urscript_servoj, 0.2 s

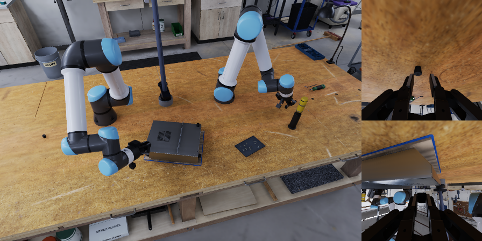R joints -5 26 102 69 57 18, 457 -191 115, -67 61 -44, -67 -74 0, 17. L joints -61 11 143 170 116 55, 282 761 52, -26 43 -86, -86 -50 1, 32. Camera 1235 -184 999, -71 17 -69, 25 97 -2
servoj([-0.0914, 0.4538, 1.7779, 1.2082, 0.9989, 0.3195]) # right
rq_move(205) # right
servoj([-1.0648, 0.1835, 2.4978, 2.9715, 2.0165, 0.9630]) # left
rq_move(159) # left

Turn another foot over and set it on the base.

servoj([-0.0967, 0.4643, 1.7761, 1.2148, 1.0035, 0.3167]) # right
rq_move(218) # right
